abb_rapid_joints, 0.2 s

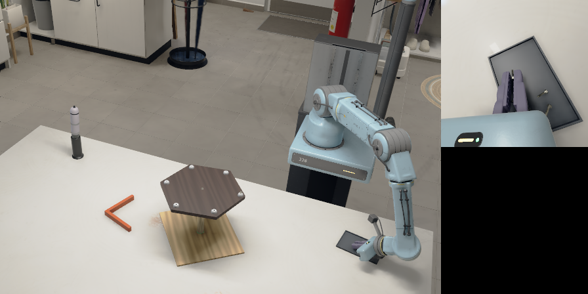R joints -37 76 4 77 -54 97 -39, 448 225 20, -35 -74 -57, -90 43 0, 6. Torso joints 589. Base. Camera 1855 178 1266, -79 -27 -56, -36 93 6
MoveAbsJ [-36.8,76.3,3.6,76.6,-54.0,97.3,-38.9], vmax, fine, tool0;
g_MoveTo 5.9;
Set_torso [589.1];
Set_base [0.0,0.0,0.0];

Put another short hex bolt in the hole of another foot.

MoveAbsJ [-36.0,73.8,3.9,79.6,-53.8,95.0,-38.2], vmax, fine, tool0;
g_MoveTo 0.0;
